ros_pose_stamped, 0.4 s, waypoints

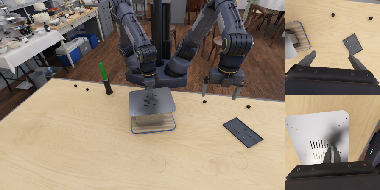R 441 45 150, 0 1 -100, -95 -33 0, 7. L 468 357 211, 0 -1 -100, 0 100 -1, 110. Camera 1000 199 657, -71 -25 -66, -26 96 -8
right_pose: {position: {x: 0.4412, y: 0.0450, z: 0.1499}, orientation: {x: -0.814, y: 0.580, z: 0.001, w: 0.002}}
right_gripper: {position: 0.0075}
left_pose: {position: {x: 0.4679, y: 0.3567, z: 0.2108}, orientation: {x: -0.001, y: -1.000, z: 0.003, w: 0.001}}
left_gripper: {position: 0.1100}

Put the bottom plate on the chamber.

right_pose: {position: {x: 0.4418, y: 0.0452, z: 0.1414}, orientation: {x: -0.814, y: 0.581, z: -0.001, w: 0.006}}
right_gripper: {position: 0.0001}
left_pose: {position: {x: 0.4678, y: 0.3567, z: 0.2109}, orientation: {x: -0.001, y: -1.000, z: 0.003, w: 0.001}}
